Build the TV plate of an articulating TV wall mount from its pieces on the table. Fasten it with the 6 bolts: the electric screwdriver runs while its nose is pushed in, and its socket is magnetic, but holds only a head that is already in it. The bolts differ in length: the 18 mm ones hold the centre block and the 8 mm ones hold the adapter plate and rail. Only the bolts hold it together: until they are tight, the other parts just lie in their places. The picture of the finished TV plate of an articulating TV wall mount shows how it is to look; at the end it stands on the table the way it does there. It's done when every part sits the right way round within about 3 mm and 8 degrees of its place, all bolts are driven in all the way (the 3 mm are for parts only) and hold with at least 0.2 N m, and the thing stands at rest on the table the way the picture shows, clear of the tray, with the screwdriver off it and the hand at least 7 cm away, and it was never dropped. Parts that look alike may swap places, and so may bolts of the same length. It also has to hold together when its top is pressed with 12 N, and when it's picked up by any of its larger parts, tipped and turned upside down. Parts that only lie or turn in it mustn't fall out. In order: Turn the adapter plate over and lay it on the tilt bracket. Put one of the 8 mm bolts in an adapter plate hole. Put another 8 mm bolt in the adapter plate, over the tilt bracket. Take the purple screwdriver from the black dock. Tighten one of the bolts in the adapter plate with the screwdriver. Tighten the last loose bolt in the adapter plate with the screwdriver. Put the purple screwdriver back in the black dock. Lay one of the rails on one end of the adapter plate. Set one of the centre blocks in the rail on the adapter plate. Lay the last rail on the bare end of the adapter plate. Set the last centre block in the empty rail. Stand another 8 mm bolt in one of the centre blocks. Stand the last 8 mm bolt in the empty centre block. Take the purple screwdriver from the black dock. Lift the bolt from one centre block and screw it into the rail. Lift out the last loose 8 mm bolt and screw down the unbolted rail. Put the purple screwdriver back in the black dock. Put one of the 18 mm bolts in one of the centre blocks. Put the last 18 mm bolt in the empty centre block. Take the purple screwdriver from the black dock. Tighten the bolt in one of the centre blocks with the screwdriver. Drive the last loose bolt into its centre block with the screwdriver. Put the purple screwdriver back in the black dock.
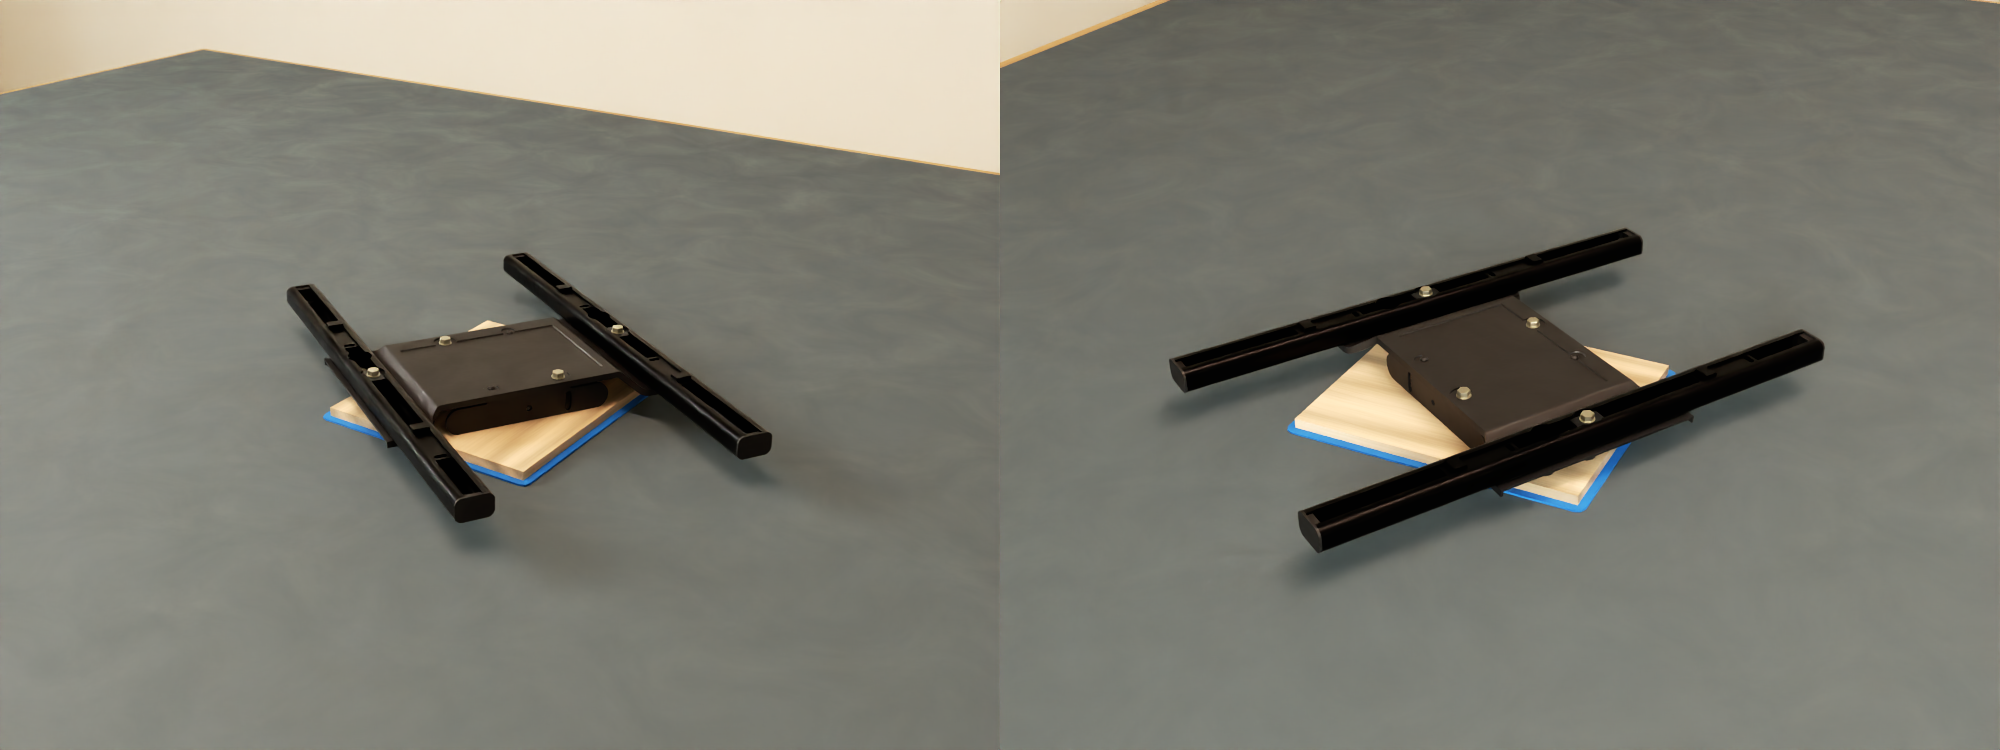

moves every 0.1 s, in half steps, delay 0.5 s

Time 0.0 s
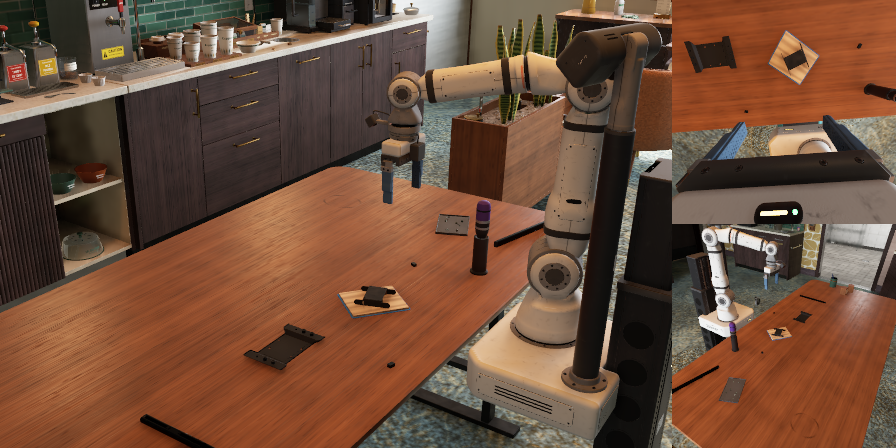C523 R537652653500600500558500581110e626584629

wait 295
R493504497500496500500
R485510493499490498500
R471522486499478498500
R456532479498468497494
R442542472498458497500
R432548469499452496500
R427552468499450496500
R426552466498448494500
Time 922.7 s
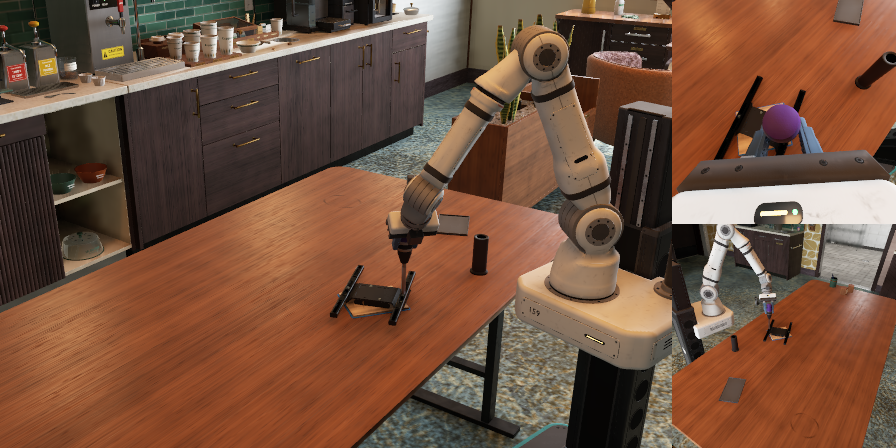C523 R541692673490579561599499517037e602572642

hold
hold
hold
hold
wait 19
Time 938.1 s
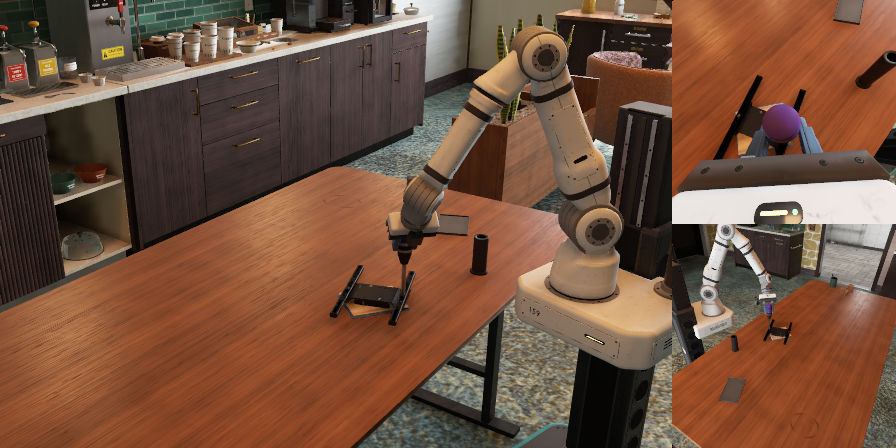C523 R541693673490579561599499517037e602572642

R502506499
hold
hold
hold
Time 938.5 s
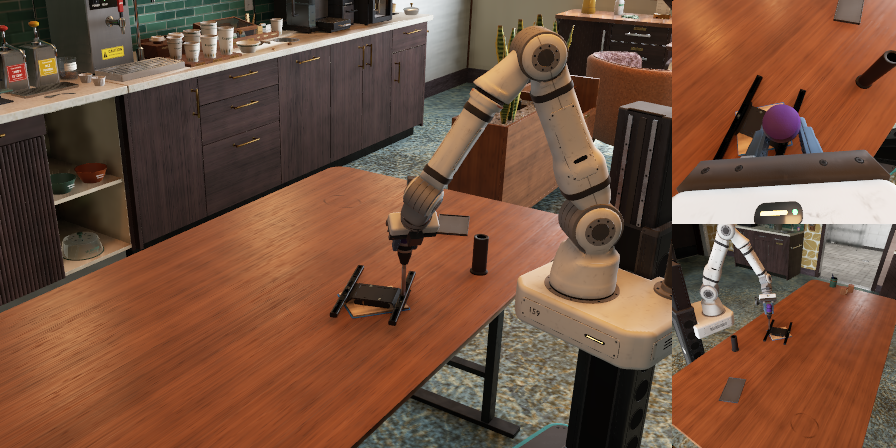C523 R541693673490579561599500517037e602572642

hold
hold
hold
hold
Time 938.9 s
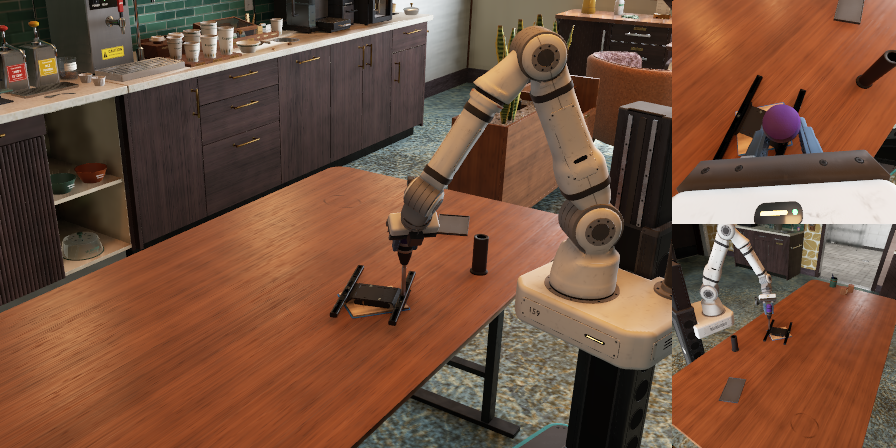C523 R541693673490579561598500517037e602572642

hold
hold
hold
hold
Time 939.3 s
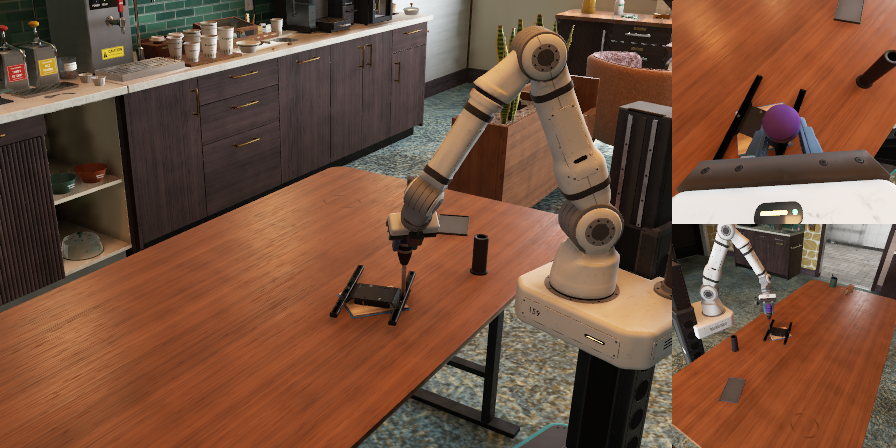C523 R541693673490579561599500517037e602572642

hold
hold
hold
hold
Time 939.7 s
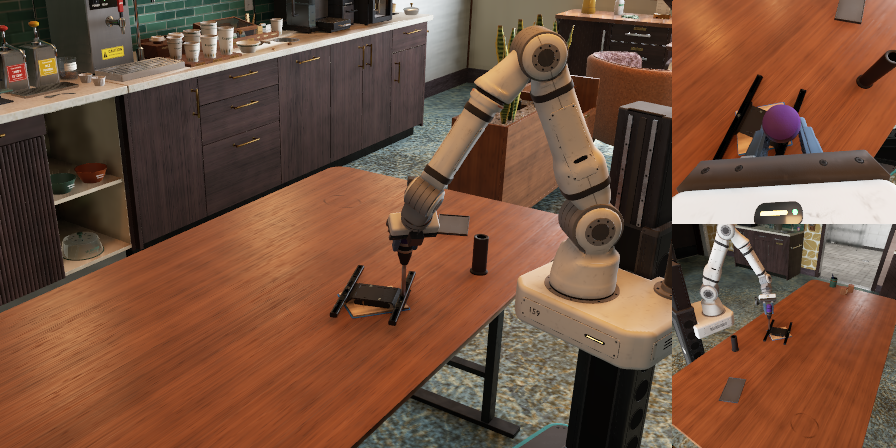C523 R541693673489579560598500517037e602572642

hold
hold
hold
R499502498497500499500
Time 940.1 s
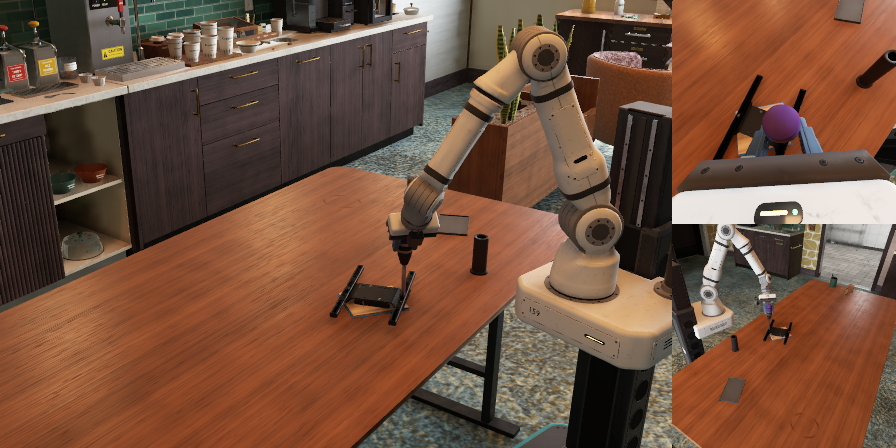C523 R541693673489579560598500518037e602572642

R499500498497496499500
R499500498497492499500
R501502497497490499500
R501502497497492499500
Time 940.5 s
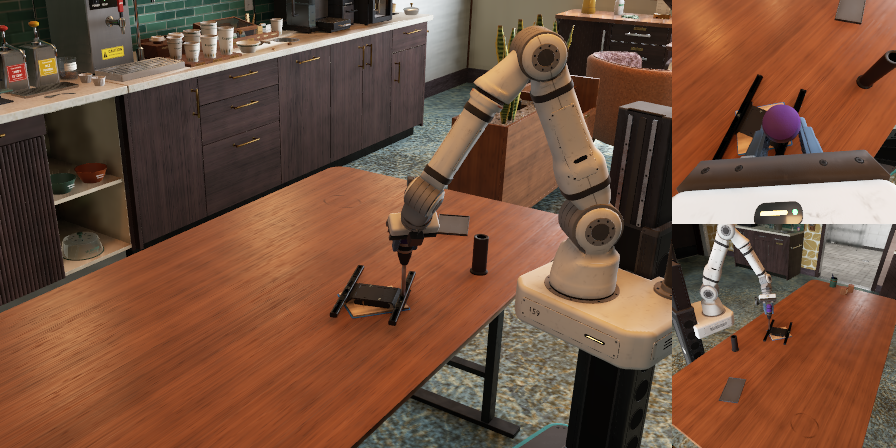C523 R541693673489579560598500518037e602572642

hold
hold
hold
hold
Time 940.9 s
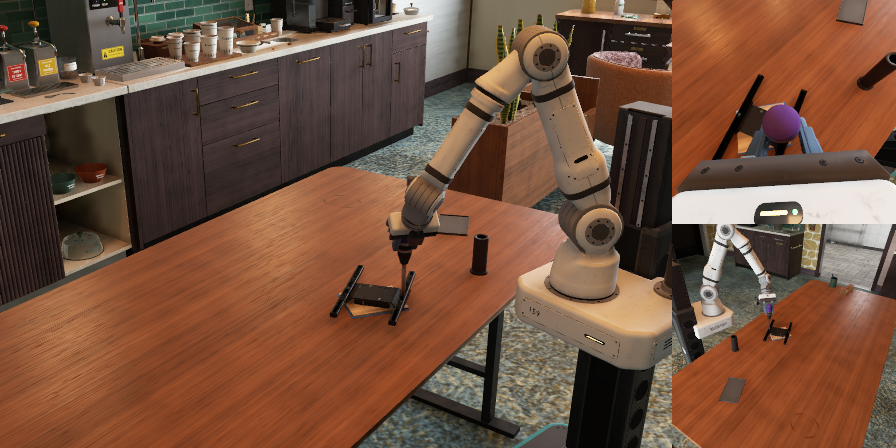C523 R541693673488579560598499520037e603572642

hold
hold
R502502499
R502498499
